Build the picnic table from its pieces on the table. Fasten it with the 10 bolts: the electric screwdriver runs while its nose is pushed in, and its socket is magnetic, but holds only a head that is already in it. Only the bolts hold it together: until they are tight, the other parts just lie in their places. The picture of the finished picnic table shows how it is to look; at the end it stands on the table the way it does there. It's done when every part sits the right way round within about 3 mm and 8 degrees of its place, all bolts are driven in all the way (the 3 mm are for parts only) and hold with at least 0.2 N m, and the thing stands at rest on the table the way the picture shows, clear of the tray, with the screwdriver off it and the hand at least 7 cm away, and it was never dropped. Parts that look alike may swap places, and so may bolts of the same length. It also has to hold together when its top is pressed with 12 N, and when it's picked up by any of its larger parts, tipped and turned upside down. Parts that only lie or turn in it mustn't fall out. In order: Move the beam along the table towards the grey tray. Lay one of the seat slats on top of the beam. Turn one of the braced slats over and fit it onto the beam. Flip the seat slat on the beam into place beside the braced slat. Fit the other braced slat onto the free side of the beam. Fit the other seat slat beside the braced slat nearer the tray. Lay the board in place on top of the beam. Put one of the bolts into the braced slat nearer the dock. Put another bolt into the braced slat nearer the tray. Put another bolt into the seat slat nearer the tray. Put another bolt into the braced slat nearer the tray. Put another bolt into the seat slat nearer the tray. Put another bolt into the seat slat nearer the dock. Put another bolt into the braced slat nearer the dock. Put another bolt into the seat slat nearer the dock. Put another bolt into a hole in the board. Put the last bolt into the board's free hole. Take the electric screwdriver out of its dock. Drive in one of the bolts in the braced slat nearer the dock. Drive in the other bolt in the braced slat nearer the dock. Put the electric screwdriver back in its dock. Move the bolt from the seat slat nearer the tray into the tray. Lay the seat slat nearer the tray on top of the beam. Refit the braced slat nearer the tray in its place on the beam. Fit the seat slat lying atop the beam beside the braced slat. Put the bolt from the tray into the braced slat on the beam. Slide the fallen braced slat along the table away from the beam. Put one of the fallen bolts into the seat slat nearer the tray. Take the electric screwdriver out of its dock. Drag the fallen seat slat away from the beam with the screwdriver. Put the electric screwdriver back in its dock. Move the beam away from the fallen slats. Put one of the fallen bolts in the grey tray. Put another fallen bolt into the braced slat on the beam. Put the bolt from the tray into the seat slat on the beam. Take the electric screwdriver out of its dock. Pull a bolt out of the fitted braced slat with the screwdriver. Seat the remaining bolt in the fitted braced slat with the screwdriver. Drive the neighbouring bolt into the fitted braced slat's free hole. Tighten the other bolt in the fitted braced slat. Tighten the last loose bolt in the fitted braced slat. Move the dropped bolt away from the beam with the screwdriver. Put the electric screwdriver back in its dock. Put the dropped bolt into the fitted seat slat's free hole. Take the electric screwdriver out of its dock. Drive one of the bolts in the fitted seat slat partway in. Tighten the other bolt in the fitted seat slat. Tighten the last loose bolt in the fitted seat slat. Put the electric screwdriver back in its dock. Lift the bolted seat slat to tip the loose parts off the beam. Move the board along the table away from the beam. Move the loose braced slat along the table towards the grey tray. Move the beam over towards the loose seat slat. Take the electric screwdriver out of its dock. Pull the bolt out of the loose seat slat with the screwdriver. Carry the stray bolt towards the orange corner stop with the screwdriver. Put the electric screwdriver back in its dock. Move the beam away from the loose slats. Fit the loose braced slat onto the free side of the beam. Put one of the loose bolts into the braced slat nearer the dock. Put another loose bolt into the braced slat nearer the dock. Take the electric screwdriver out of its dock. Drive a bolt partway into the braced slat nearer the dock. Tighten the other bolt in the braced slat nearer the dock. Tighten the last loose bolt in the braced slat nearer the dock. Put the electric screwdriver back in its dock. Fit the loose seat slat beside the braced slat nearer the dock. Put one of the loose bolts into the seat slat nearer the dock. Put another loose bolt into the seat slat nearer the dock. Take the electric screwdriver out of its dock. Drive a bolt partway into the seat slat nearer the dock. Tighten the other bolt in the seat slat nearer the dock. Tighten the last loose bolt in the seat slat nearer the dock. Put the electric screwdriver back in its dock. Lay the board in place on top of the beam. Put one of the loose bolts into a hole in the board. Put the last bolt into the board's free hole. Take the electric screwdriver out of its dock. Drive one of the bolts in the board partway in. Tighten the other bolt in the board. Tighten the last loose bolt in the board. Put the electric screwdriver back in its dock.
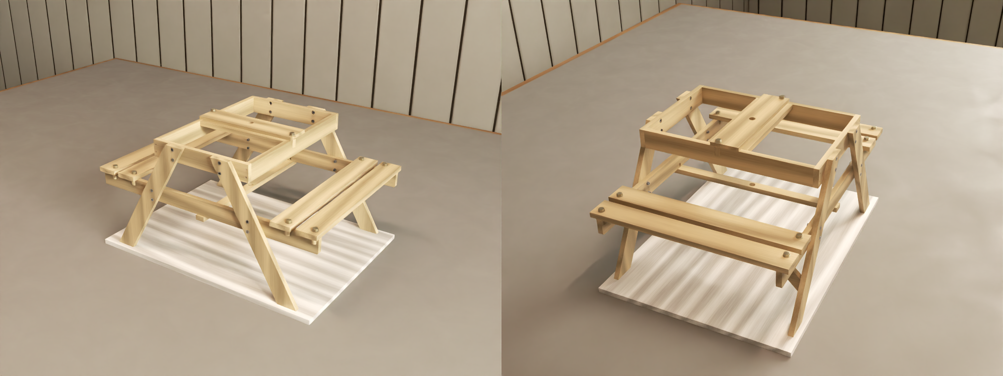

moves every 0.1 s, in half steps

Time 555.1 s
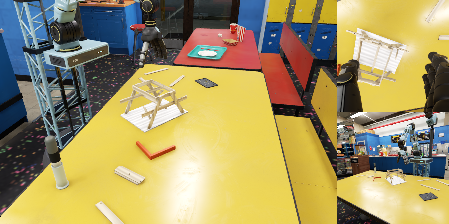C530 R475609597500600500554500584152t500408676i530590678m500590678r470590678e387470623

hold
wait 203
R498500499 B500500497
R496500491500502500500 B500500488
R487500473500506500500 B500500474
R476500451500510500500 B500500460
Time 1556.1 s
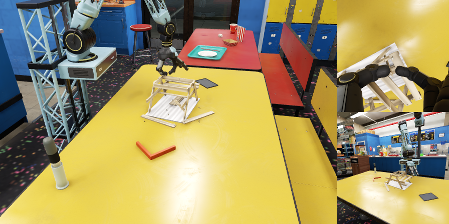C530 R497642627503600502580496559010t500482658i530625657m500515660r470625657e443475596

R495510504
hold
hold
hold
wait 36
R500502500
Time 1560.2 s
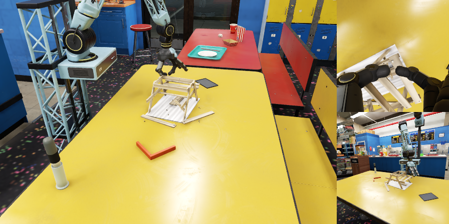C530 R496644628503600502579496561010t500482658i530625657m500515660r470625657e444475597

R499508502
R497516505500498500500
R496524507
R497526505
R496520503
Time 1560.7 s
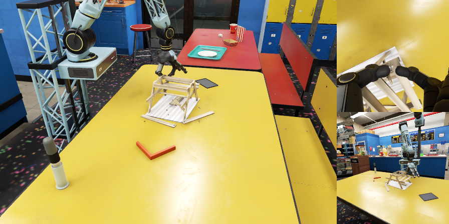C530 R496649629503600502579496561010t500482658i530625657m500515660r470625657e448478599

R497512501
R500506500
hold
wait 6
Rt500503500m500497500
Rt500506500m500495500
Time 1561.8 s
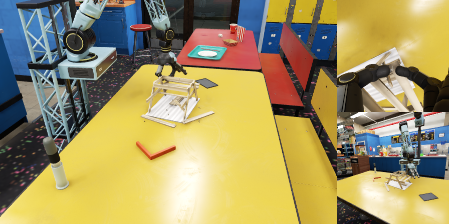C530 R496651629503600502579496561009t500482658i530625657m500515660r470625657e450478600

Rm500495500
Rm500495500
Rt500504500m500495499
Rt500500499i500499501m500498498r500499502
Ri500495505m500498498r500496503
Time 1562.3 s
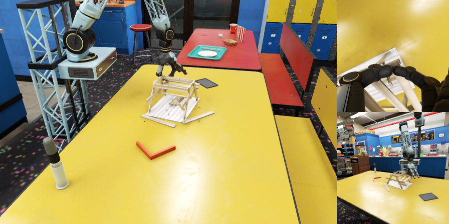C530 R496651629503600502579496561000t500488658i530625657m500509660r470625657e450478600

Rt500501499i500493506m500497499r500494505
Rr500493506
hold
Ri500497502r500495504
Ri500497502r500495503
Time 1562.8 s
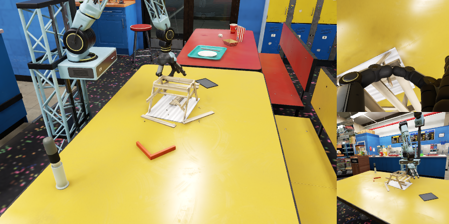C530 R496651629503600502579496561000t500488657i530617663m500508660r470617664e450478600

Ri500496502
Ri500497502m500498499
hold
hold
hold
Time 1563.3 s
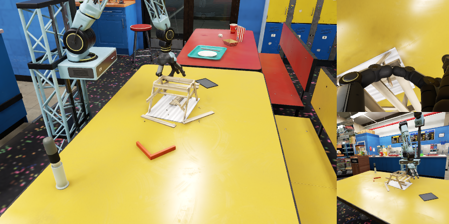C530 R496651629503600502579496561000t500488657i530613666m500508660r470613666e450478600

hold
hold
hold
R500498500
R500496500
R500496500
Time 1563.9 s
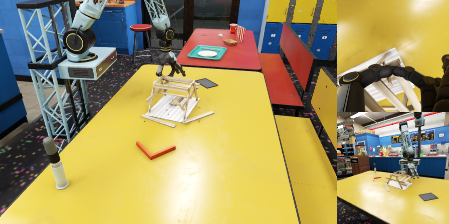C530 R496650629503600502579496561000t500488657i530613666m500508659r470613666e449478599

R500494500
R500492500
R500490500
R502488501
R502486501
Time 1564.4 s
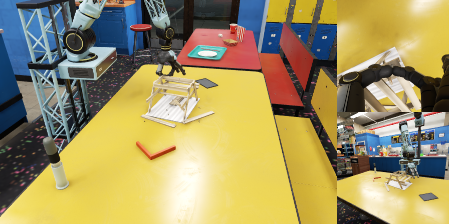C530 R496648630503600502579496561000t500488657i530613666m500507659r470613666e448477599

R500484500
R498484499
R500488500
R500494500
hold
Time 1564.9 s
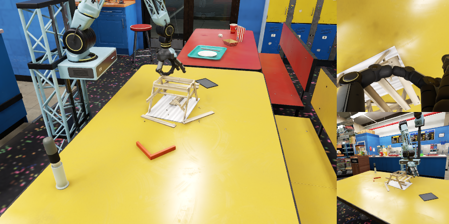C530 R496645630503600502579496561000t500488657i530613666m500507659r470613666e445475598

hold
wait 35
R504498502
R508494506
R519496515
R535502528
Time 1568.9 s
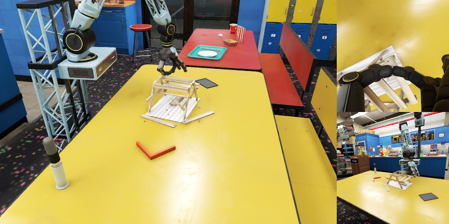C530 R498644631503600502579496561000t500488657i530613666m500507659r470613666e445476598

R555512541503500499500
R567520552
R574524558
R573526562
R573528559501500498500e558548522
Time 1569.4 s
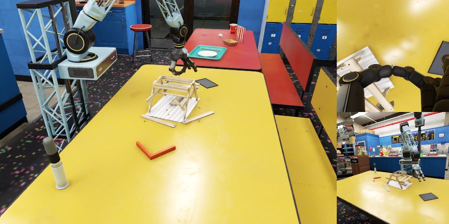C530 R518650647503600503579496561000t500488657i530613666m500507659r470613666e459486604

R574528553r500500501
R575528551
R576526557
R577526559
R576528561
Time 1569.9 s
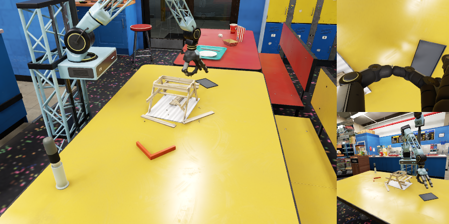C530 R536657660503600504579496561000t500488657i530613666m500507659r470613666e474500611

R575530563r500501499
R576530561
R572528557r500500499
R565530553r500499500
R553530542500500496500
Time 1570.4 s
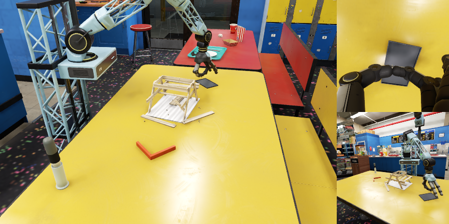C530 R557666678503600503579496561000t500488657i530613666m500507659r470613666e486518621

R539530528
R521524516
R508520506
R502510501
hold
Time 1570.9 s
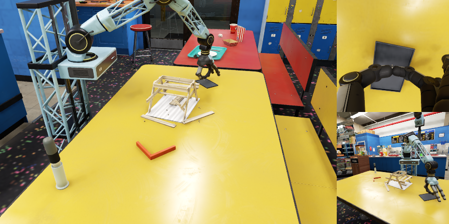C530 R561671681504600503579495561000t500488657i530613666m500507659r470612666e490526625

R498500499
hold
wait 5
R501502498
R502508496499500502500
R502514496497500501500
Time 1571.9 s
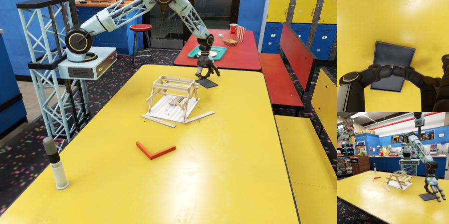C530 R561672680504600503579495561000t500488657i530613666m500507659r470612666e490526625

R500514500
R499510502
R500508500
R501506498
R503504495
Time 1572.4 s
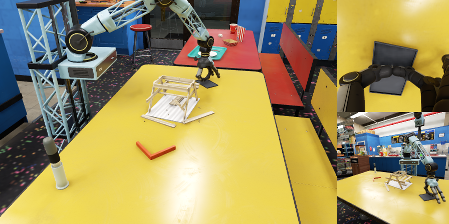C530 R562675680504600502579495561000t500488657i530613666m500507659r470612666e490528627

R505504491
R505506491
R504506493
R503508495
R503510495m500499500
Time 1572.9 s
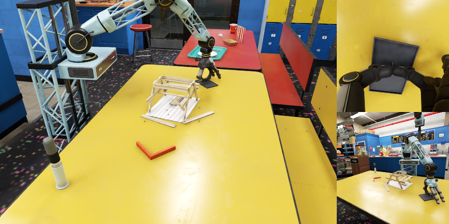C530 R563675678504600502579495561000t500488657i530613666m500508659r470612666e491529625

hold
Rt500498500i500503498m500503500r500503498
Rt500494500i500507495m500507500r500507495
Rt500494501i500509493m500508501r500509494
Ri500508494m500506501r500508494
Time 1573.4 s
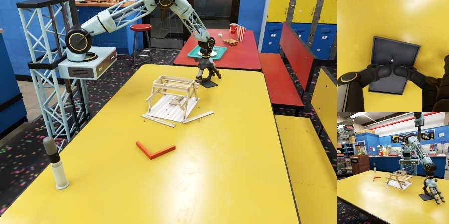C530 R563677678504600502579495561005t500484657i530619662m500513660r470619662e491530625

Rr500505496
Ri500503497r500502498
Rr500504496
hold
R500498500
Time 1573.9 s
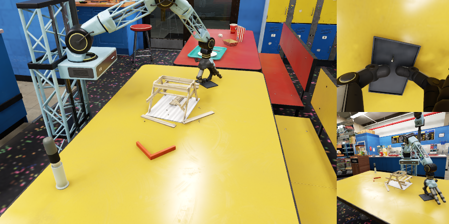C530 R563676678504600502579495561010t500482658i530624657m500515660r470622660e491530625

R500490500
R503480499t500503500m500497500r500503497
R505470496t500502499i500498502m500497498r500502498
R506466494i500496504r500499500
R503472495t500501499i500495505m500498499r500499501
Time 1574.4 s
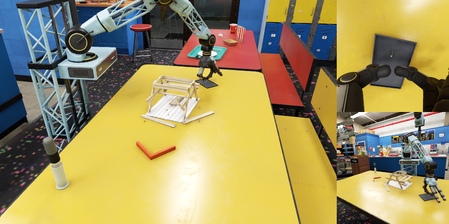C530 R564671677504600502579495561006t500484657i530623658m500513659r470620661e490526624

R502480496i500492506r500499500
Rt500501500i500496503r500501499
Ri500498502
Ri500497502r500495503
Rt500500501i500507494m500501501r500506495
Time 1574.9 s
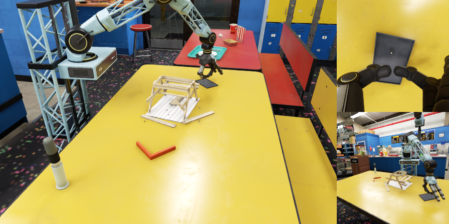C530 R564668677504600502579495561004t500485657i530618663m500512659r470619662e489525624

hold
hold
hold
hold
Ri500501499
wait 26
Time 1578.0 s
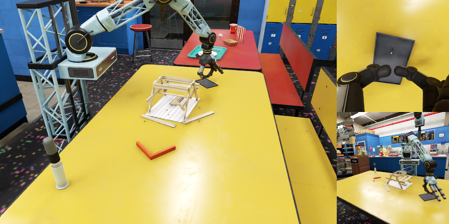C530 R564668677504600502579495561005t500485658i530625657m500513660r470624657e489525624

R500498496t500498500m500503500
R501494485
R503486470
R504476450
R506468430e493472446
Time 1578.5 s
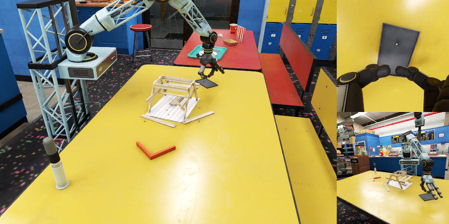C530 R565665669504600502579495561009t500483658i530625657m500515660r470624657e489522619

R506462412
R504462404
R502464403
R502470403497500501500
R497472403
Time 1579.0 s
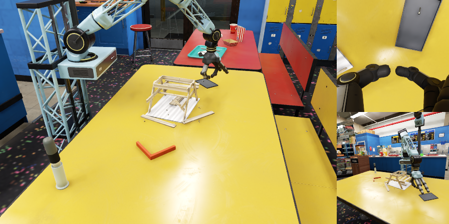C530 R566656643505600502579495561009t500483658i530625657m500515660r470624657e484513603

R493472403
R489474401
R487478402
R483480405e474478438
R477480404
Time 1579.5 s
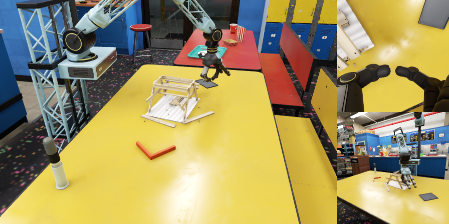C530 R562649617505600502579495562009t500483658i530625657m500515660r470624657e477505587

R473482402
R470484403
R468486403
R465488404501500503500
R464490406
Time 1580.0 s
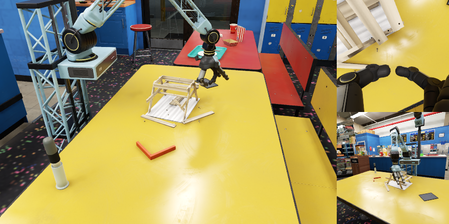C530 R553645591504600502579496562009t500483658i530625657m500515660r470624657e468499572

R461494407
R456498408
R452498411
R447502413499502502500
R443504415e460488456
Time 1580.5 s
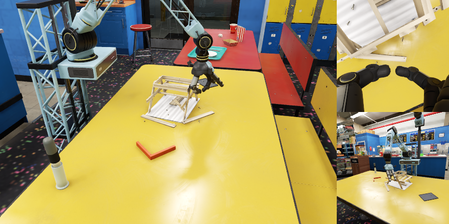C530 R540645566504600502579496561009t500483658i530625657m500515660r470624657e458494560

R442504417
R441506419
R439512424
R442520430
R447530438
